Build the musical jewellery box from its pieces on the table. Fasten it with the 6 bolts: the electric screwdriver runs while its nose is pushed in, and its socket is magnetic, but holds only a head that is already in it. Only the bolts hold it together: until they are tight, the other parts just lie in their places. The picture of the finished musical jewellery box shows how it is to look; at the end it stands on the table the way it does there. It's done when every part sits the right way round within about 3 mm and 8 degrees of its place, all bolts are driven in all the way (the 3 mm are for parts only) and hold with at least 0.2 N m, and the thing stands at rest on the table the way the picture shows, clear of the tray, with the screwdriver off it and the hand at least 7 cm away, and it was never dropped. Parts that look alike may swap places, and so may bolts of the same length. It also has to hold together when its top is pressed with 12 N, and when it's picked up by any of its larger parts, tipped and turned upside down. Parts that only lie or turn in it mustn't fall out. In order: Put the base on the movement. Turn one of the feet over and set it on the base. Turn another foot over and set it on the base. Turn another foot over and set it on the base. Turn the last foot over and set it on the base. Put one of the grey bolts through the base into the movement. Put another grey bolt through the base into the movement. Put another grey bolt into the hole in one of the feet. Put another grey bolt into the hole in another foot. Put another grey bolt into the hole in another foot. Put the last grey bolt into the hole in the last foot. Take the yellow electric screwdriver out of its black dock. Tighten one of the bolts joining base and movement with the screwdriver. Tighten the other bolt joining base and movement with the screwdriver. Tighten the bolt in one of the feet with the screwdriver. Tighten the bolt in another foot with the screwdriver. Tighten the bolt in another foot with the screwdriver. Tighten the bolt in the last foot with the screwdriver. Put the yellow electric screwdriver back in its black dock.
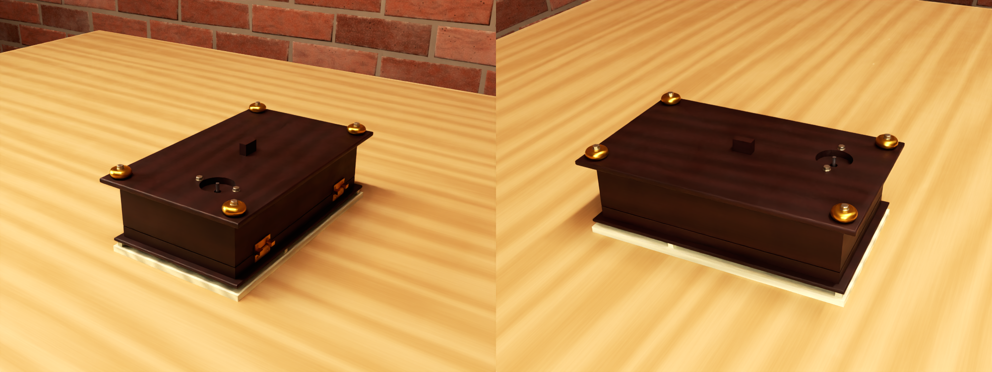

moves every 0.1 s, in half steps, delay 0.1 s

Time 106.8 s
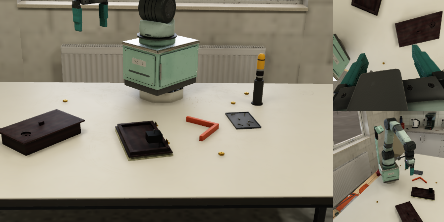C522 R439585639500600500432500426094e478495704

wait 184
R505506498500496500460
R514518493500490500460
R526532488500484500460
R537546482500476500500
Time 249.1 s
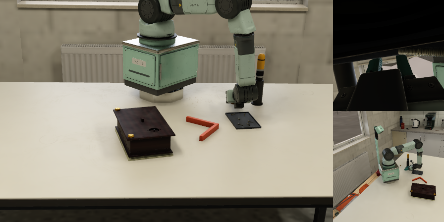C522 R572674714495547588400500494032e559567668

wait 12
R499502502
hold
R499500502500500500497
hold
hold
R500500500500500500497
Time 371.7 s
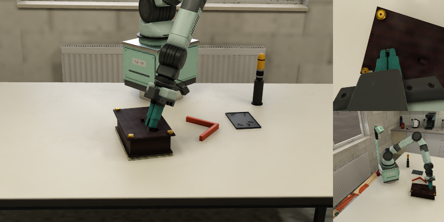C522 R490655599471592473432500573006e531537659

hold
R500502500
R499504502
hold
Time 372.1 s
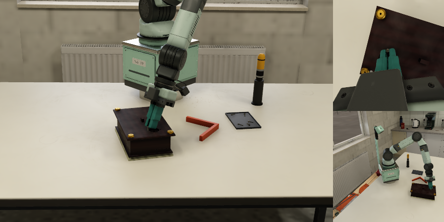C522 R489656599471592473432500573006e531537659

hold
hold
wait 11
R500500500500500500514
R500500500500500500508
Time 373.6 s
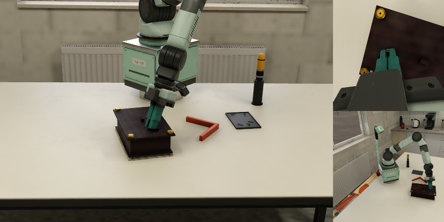C522 R489656599471592472432500573006e531537658

hold
hold
hold
hold
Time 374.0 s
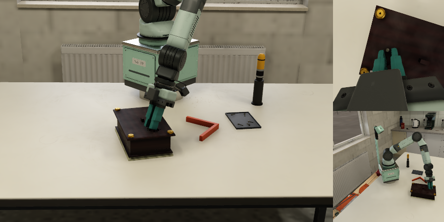C522 R489656599471592472432500573014e530537658

hold
hold
hold
hold
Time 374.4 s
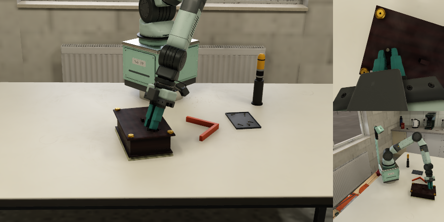C522 R489656599471592472432500573014e531537658

hold
hold
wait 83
R505488503501498498500
R514472507503496499503
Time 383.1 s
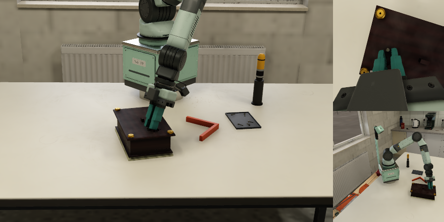C522 R490656599471592472431500573014e531537658

R537476520507488495500
R565494535511478490500
R580506545515472487500
R588508548515468487500
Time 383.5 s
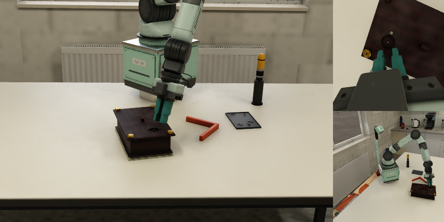C522 R499653605479595475424500565017e530531662

R590506552517466488500
R591506555519466489500
R593508551520468490500
R591510550520468490500
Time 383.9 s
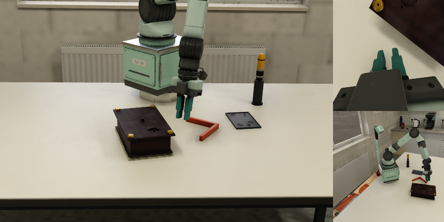C522 R516654614491598482412500547017e529526666

R589508549520468492500
R591506555521468492500
R588510553522468495500
R585512554521468497500
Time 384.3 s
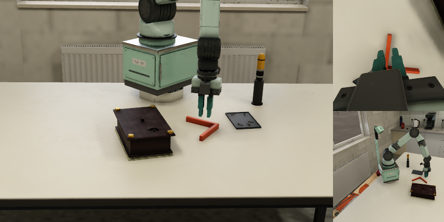C522 R538656627500600498403500522017e533526668

R586512552521468497500
R582510550521468497500
R585508549522468500500
R585508549521468501500
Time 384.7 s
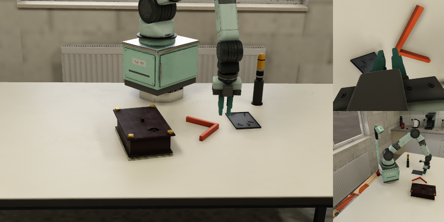C522 R556658638500599513400500498017e540530670

R586508552521468503500
R583508553521468503500
R576516550519470502500
R562528541516476503500
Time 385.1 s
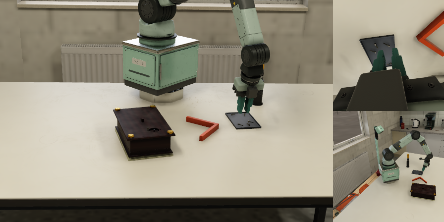C522 R574660649493596527403500475017e549537673

R538538527510486502500
R515538511
R503526504
R500512500
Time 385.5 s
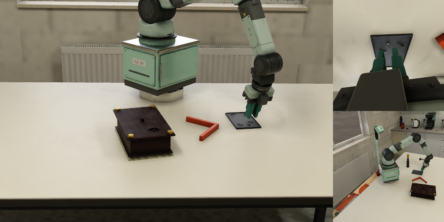C522 R580667654489594532406500466017e556546673

hold
R498500499
hold
hold
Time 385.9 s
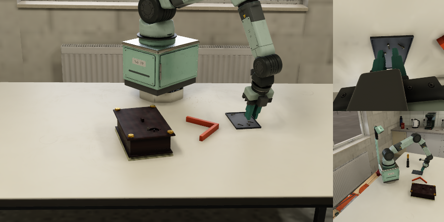C522 R580668654489594532406501467017e556547672

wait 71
R499504502
R496516509
R493528514500502500500
R493530514
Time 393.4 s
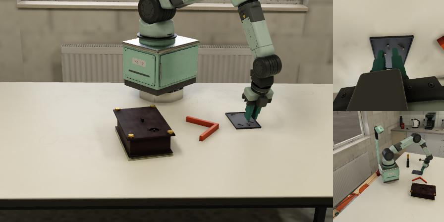C522 R580669654489594532406501467017e556548672

R496524509
R497518505
R499514502
hold
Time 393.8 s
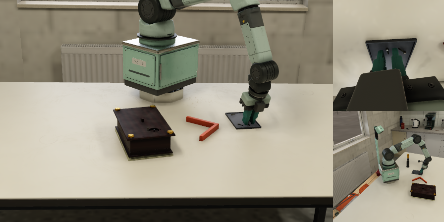C522 R579675657489594532405500467017e557551671

R502502501
R502500501500500500483
hold
R500500500
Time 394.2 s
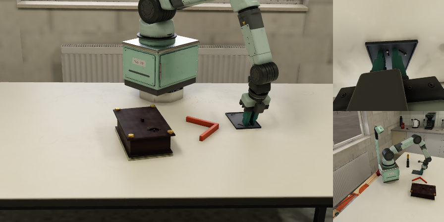C522 R579675657489594532405500468017e557551671

hold
hold
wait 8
R500498500500502500500
R500488500500504500500
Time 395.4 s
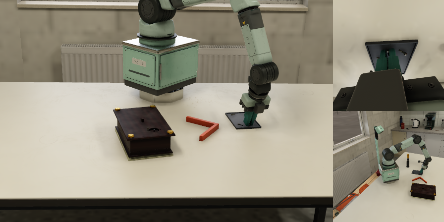C522 R579675657489594532405500468006e557551671

R501482498500510500500
R503486499500520500500
R502494501500528500500
R503498504500534500500
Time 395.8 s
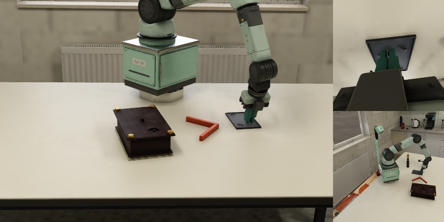C522 R579673657493594533403500478006e556549671

R503500504500536500500
R504502502500538500500
R502500501500538500500
R502500501500538500500
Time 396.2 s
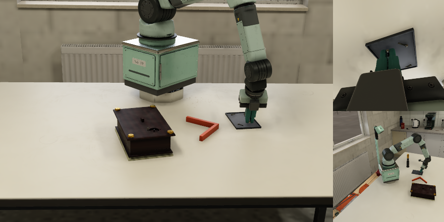C522 R580673657501594534400500501006e554547670

R504498502500538500500
R502500501500538500500
R503500499500538500500
R503500499500534500500
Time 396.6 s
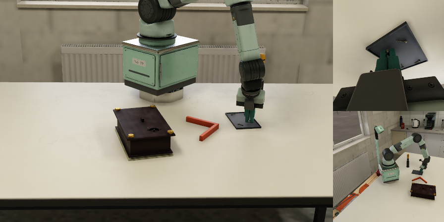C522 R580673657511594532405500532006e552545669

R502502501500530500500e496494500
R502506501500522500500
R500510500500514500500
R500512500
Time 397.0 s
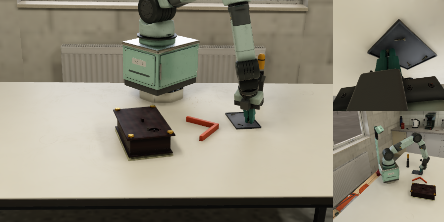C522 R581673657517594530413500550006e551544669

R500512500
hold
R500502500500500500514
R500500500500500500511
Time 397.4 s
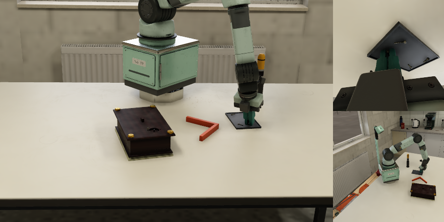C522 R581675657517594529414500551006e551546668

hold
hold
hold
hold
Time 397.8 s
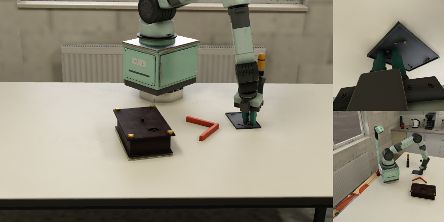C522 R581675657517594530414500551017e551546668

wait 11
R500500500504500497500
R502498501510500494500
R502494501516500490500
R503494499522500486500
R499496497527500484500
